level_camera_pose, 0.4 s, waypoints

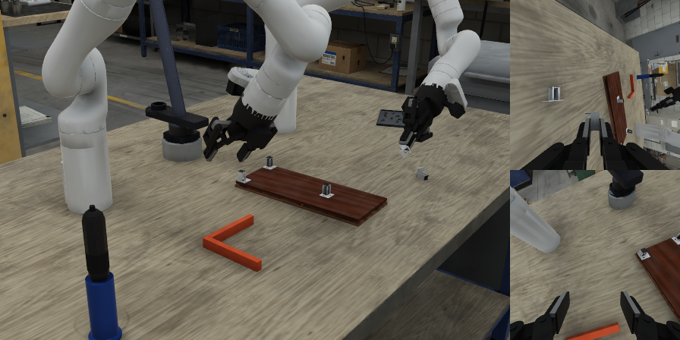R -51 432 1130, -45 82 36, 82 22 53, 69. L 363 486 1371, -51 56 -65, -49 -81 -32, 12. Camera 571, 0 38 92, 100 -1 0
R487608532455582536582522553069 L591621593449556435451419468012

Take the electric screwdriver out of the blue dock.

R478599510464589528592529526069 L586621582449555434488420442000
